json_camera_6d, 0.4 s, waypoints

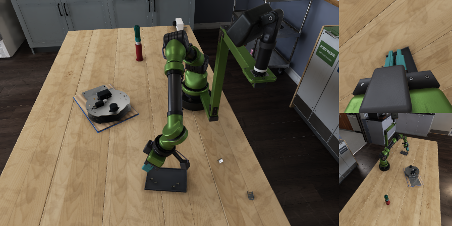R -76 183 836, -42 59 69, 29 -63 72, 10. Camera 765, 0 -76 -65
{"arm": {"position": [-0.076, 0.183, 0.836], "rotation": [-0.857, -0.507, -0.092, 0.294, -0.628, 0.720], "gripper": 0.010}}

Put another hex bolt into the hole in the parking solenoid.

{"arm": {"position": [-0.055, 0.224, 0.847], "rotation": [-0.838, -0.536, -0.099, 0.311, -0.619, 0.721], "gripper": 0.010}}
